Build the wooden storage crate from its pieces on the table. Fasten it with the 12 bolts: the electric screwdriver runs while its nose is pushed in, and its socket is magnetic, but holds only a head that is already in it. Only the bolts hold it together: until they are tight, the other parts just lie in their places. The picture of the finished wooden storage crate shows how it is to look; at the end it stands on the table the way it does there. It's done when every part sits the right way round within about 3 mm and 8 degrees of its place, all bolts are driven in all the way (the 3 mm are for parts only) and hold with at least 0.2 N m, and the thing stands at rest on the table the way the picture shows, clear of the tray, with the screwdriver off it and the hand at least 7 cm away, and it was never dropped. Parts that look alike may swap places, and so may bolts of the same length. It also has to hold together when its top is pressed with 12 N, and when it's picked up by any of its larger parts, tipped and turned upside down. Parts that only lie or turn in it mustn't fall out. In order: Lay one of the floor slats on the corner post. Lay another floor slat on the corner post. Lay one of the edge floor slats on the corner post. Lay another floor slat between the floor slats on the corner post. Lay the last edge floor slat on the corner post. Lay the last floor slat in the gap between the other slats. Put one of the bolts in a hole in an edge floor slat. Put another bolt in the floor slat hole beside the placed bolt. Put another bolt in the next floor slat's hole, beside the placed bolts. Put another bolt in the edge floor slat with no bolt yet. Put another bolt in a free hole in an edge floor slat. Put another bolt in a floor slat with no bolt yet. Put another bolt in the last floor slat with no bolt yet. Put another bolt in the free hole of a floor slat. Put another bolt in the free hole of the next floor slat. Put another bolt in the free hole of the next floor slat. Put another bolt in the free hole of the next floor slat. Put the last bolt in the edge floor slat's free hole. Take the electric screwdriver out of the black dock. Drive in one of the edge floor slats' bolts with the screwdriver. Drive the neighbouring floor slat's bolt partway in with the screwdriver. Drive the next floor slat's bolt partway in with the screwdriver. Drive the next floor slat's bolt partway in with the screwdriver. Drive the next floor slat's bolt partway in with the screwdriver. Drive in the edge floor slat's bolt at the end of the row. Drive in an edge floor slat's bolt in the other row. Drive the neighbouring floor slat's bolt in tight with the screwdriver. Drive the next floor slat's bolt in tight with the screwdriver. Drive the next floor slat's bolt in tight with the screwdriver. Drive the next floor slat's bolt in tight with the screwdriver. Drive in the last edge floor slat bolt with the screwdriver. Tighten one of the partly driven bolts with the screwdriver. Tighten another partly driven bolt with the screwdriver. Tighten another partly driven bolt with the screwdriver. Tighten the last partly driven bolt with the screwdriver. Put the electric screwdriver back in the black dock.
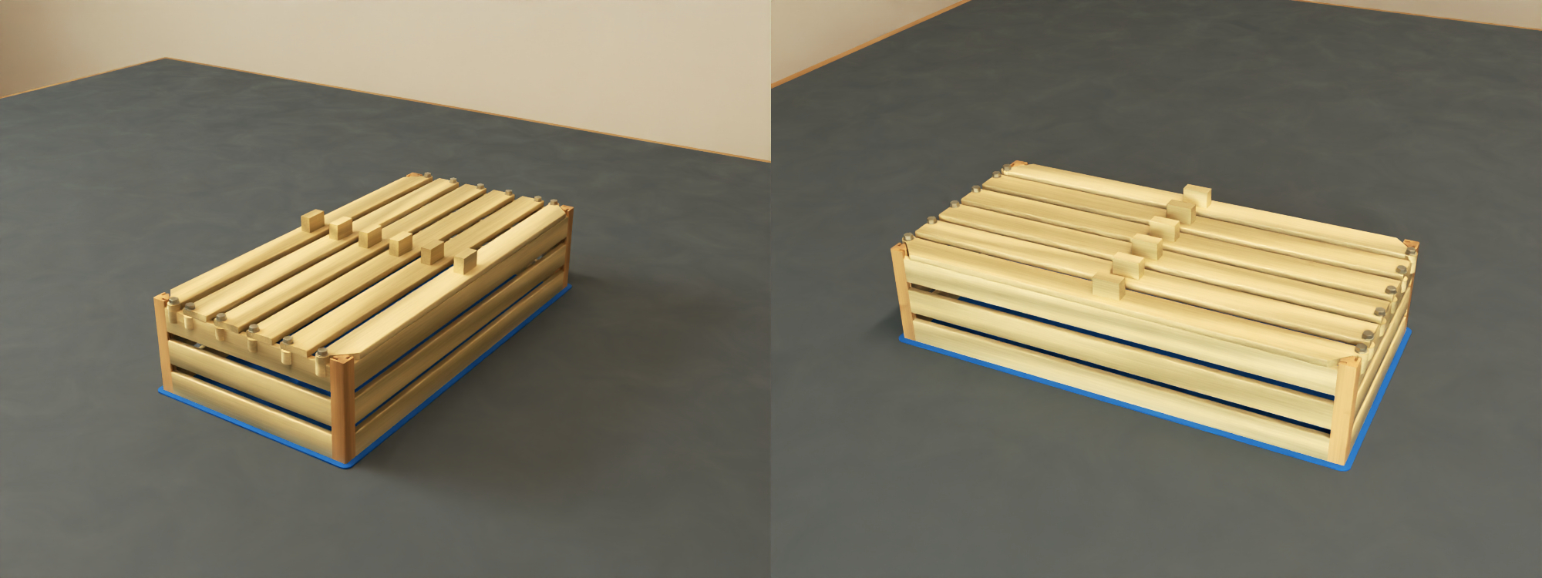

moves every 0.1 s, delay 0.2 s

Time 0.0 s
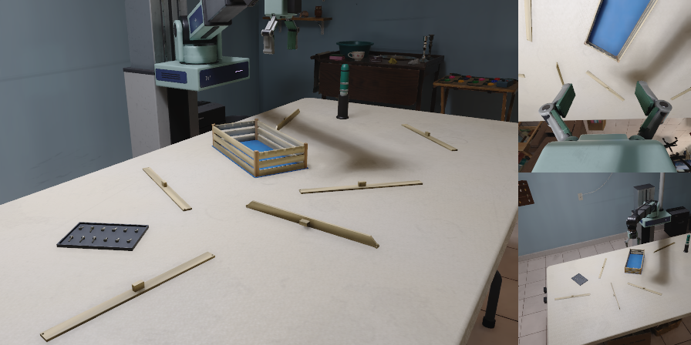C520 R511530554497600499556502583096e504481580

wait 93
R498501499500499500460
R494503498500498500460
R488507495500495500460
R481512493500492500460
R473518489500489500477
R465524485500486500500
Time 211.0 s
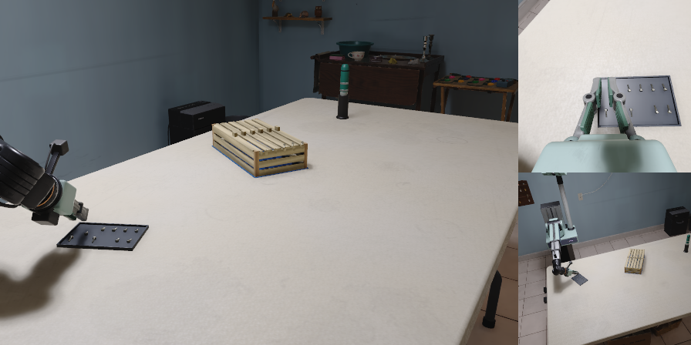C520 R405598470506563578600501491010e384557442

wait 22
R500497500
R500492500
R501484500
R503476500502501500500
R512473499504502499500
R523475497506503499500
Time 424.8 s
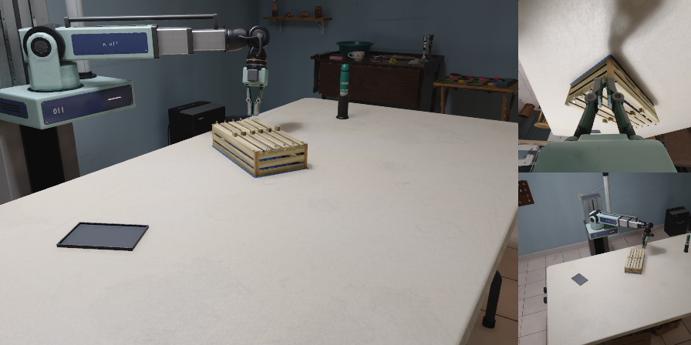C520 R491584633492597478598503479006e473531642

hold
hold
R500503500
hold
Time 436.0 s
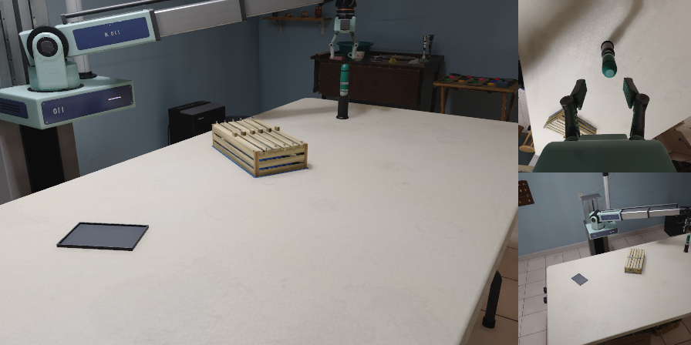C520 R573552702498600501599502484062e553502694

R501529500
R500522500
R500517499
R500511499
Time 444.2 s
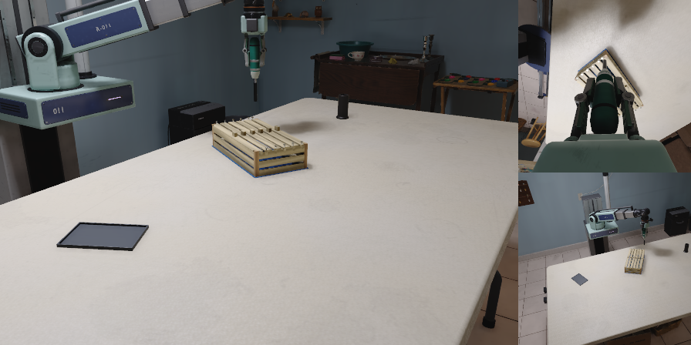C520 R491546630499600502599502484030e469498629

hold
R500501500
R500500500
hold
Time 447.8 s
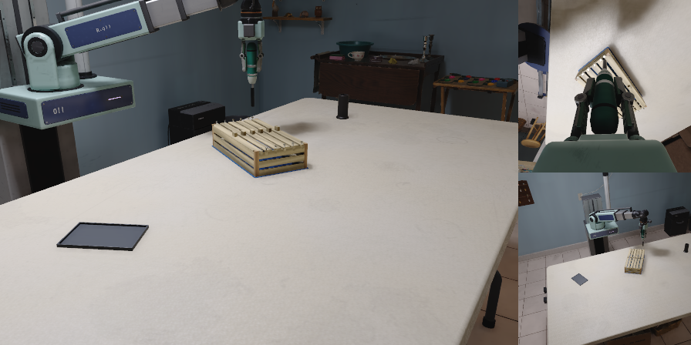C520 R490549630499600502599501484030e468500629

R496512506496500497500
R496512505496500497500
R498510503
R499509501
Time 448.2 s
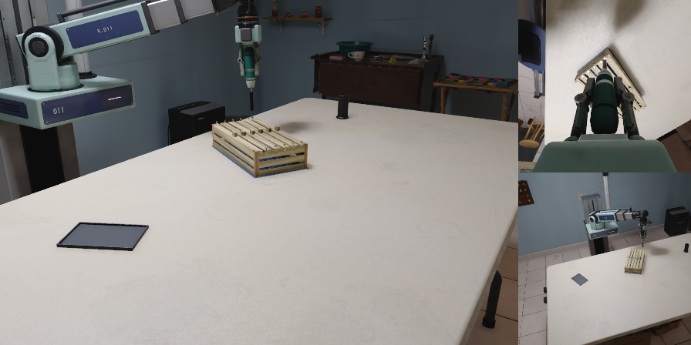C520 R488553632502600496599497484030e464504633

R500506500
hold
R500501500
hold
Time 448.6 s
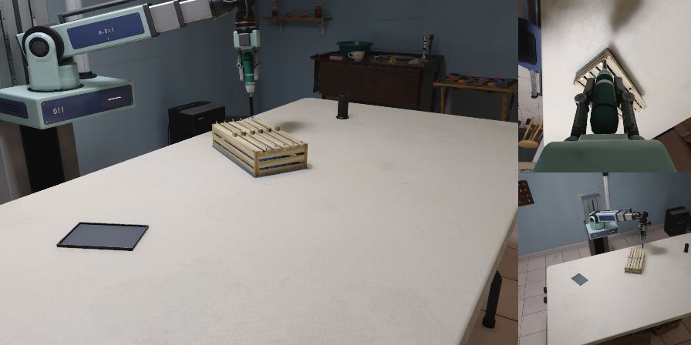C520 R488557632504600495599495484030e464506634

hold
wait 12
R500500499
R501502499
R501503499
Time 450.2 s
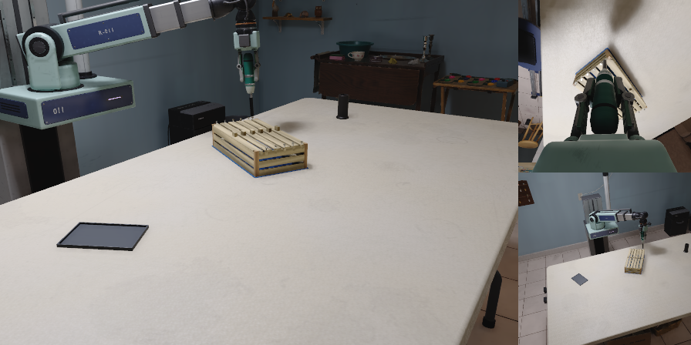C520 R488557632504600495599495484030e464507634

R500504500
R500504500
R500504500
R500504500
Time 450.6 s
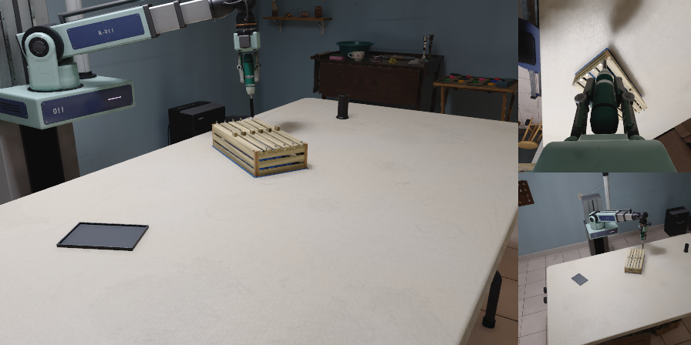C520 R488558632504600495599495485030e464507634

R500503500
R500501500
R500499500
R500499500
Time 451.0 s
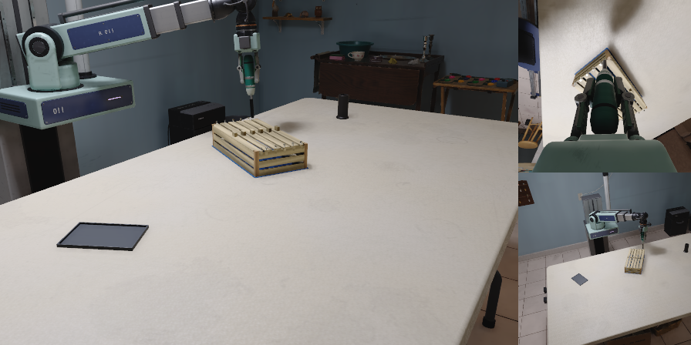C520 R488558632504600495599495484030e464508634

hold
hold
hold
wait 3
R501499499502500501500
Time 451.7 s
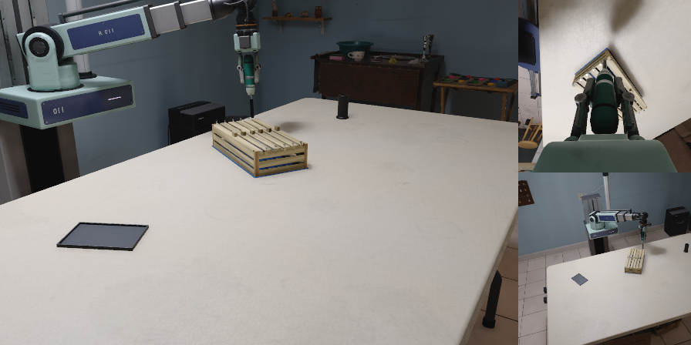C520 R488558632504600495599495484030e464508634

R503500496504500502500
R505500494505500504500
R506501493506500505500
R505502495505500504500
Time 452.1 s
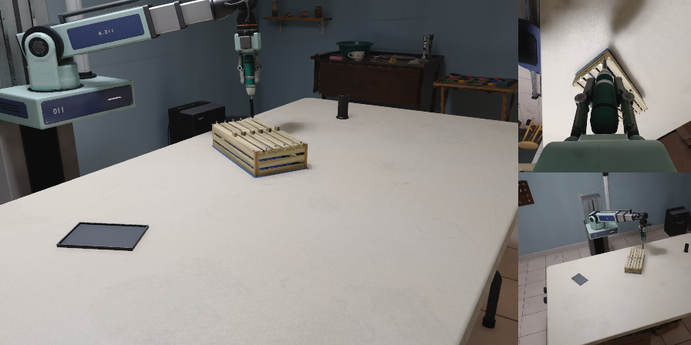C520 R489558631502600498599498484030e466507631

R503503497
R501504499
R500505500
R500505500
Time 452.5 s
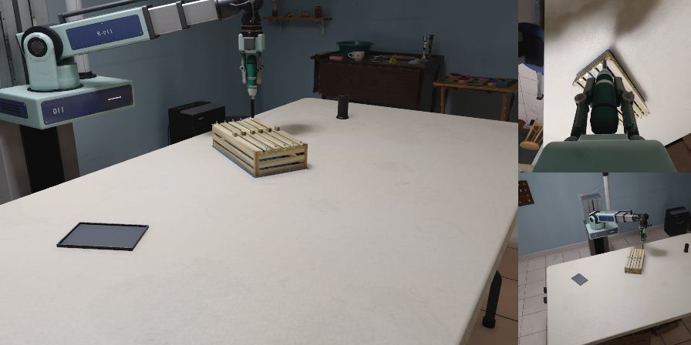C520 R490558629498600502599502484030e469507628

R500505501
R500505501
hold
R500504500
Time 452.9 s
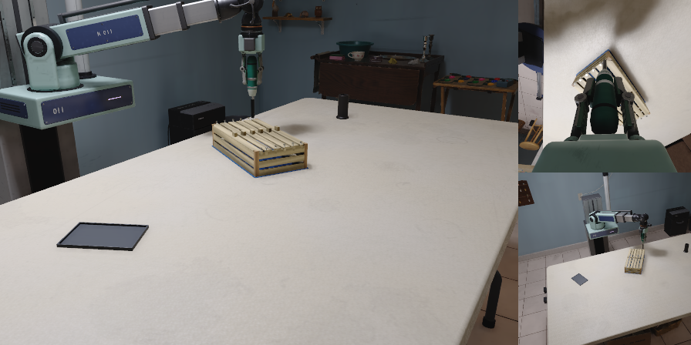C520 R490559629498600502599502484030e469508628

R500504500
hold
R500504500
hold
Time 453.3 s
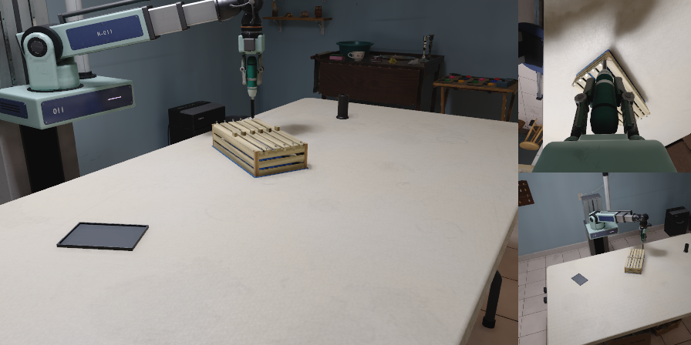C520 R490559629498600502599502484030e469508628

hold
hold
hold
hold
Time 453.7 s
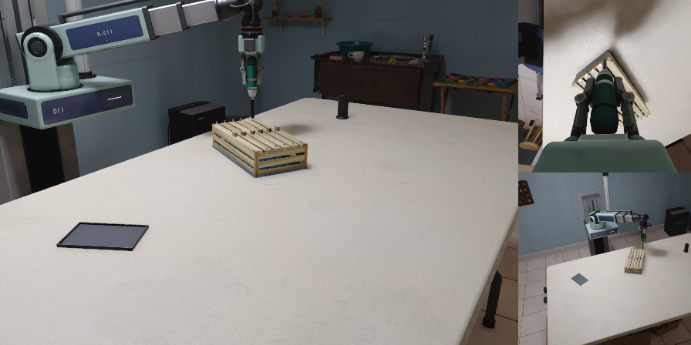C520 R490559629498600502599502484030e469508628

R500504500
hold
hold
hold
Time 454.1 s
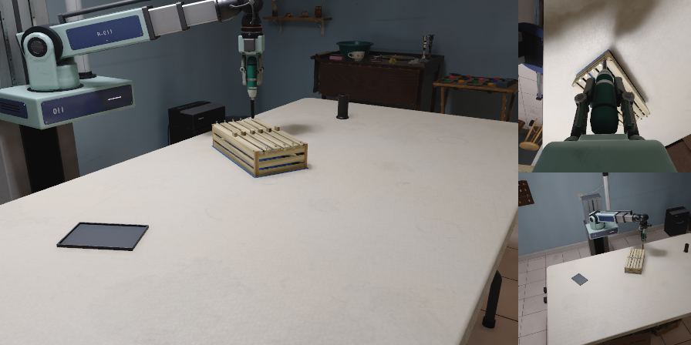C520 R490559629498600502599502484030e469508628

hold
hold
R500504501
hold
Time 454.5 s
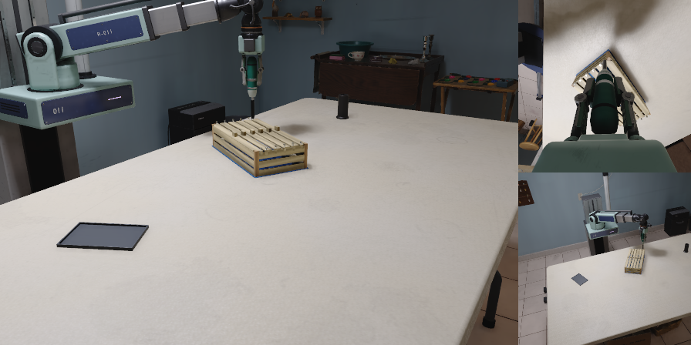C520 R490559629498600502599502484030e469508628

hold
hold
hold
hold
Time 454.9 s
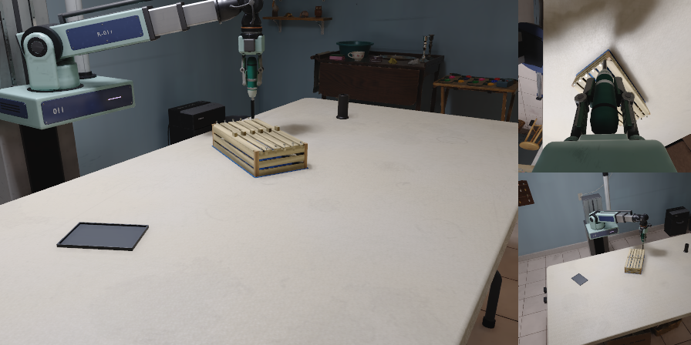C520 R490559629498600502599502484030e469508628

R500504500
hold
hold
hold
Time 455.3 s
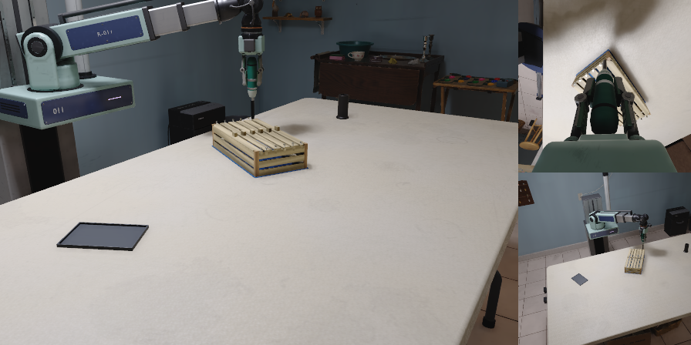C520 R490559629498600502599502484030e469509628

hold
hold
hold
R500504500
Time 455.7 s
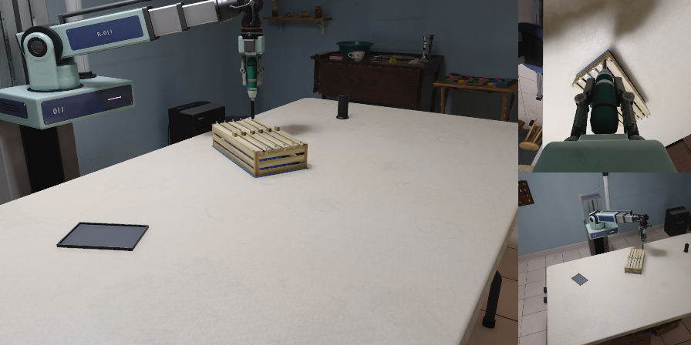C520 R490559629498600502599502484030e469509628

hold
hold
hold
hold
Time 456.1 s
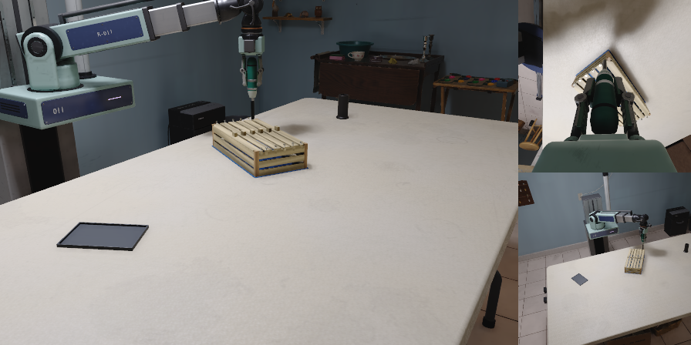C520 R490560629498600502599502485030e469509628

hold
hold
hold
hold
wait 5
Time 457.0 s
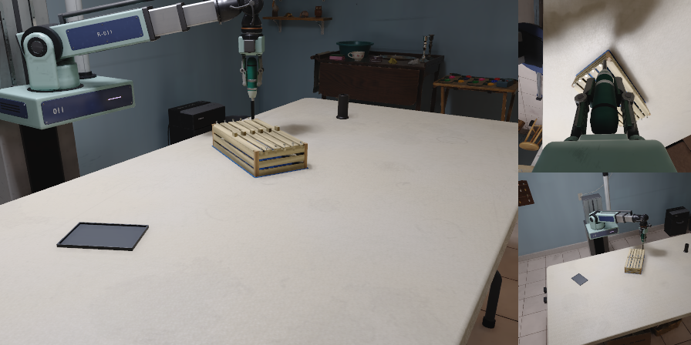C520 R490560629498600502599502484030e469509628

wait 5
R501502495504500501500
R503500487512500503500
R505500480519500504500
R505502476522500504500
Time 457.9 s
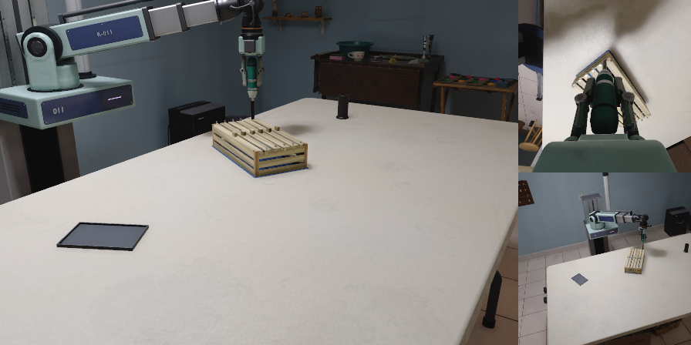C520 R490559628497600507599504485030e470509624

R505504476523500504500
R505506476523500504500
R505505480519500504500
R503502487512500502500
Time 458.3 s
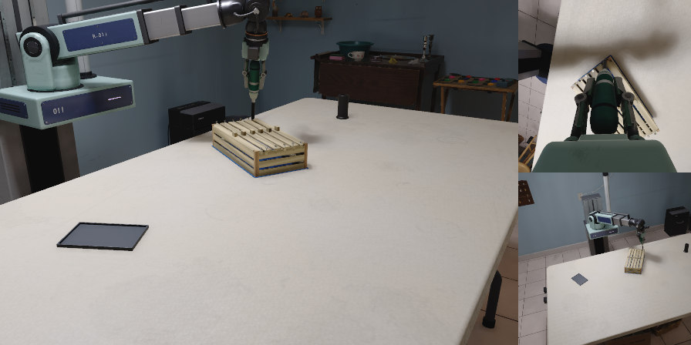C520 R492560619492593535598513487030e475512604

R501496497502500500500
R498491504494500498500
R497488509490500498500
R497488511488501498500
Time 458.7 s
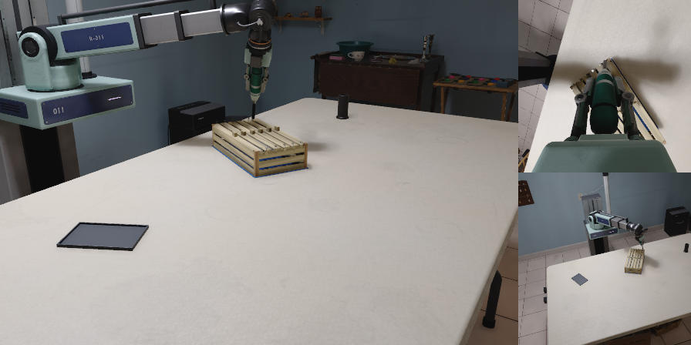C520 R493560616491590542598516488030e476513599

R496489512487501498500
R495490514485500498500
R493491515484500498500
R493493515483500498500
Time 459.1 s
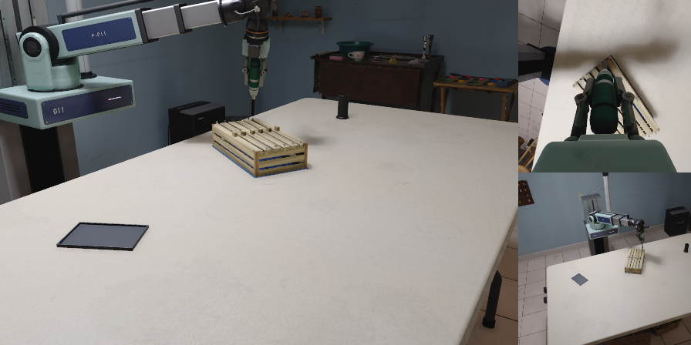C520 R491556621493596528598511486030e473507609

R493496515484500498500
R493497514485500498500
R494498513488500499500
R495499510490499499500
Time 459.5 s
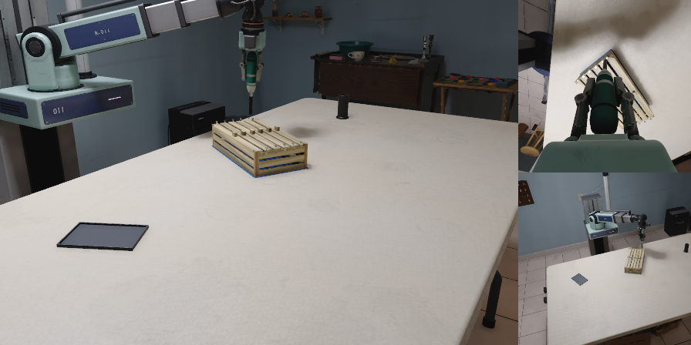C520 R489555626495600508599506484030e470505623

R496500508492499499500
R497501506494499499500
R498502504496500499500
R499503502
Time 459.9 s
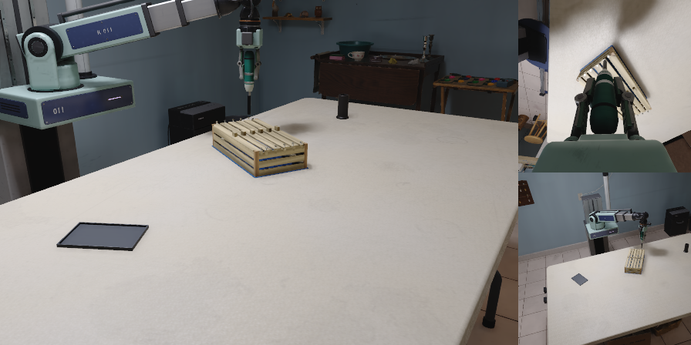C520 R487555629496600498599503484030e468505630

R499503501499500500500
R500503501
R500502500
hold
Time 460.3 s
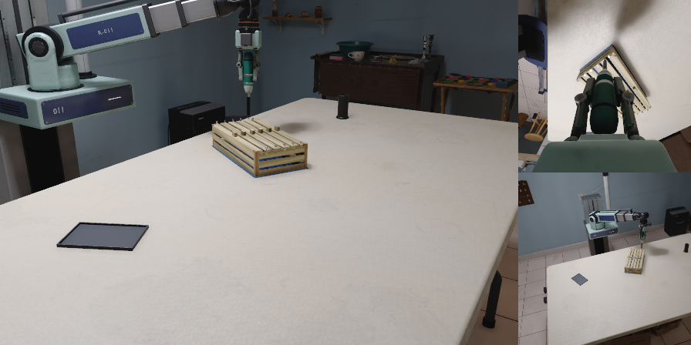C520 R487556630496600496599503484030e467506632

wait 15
R500500500
R499502501
R499504502
R499504501
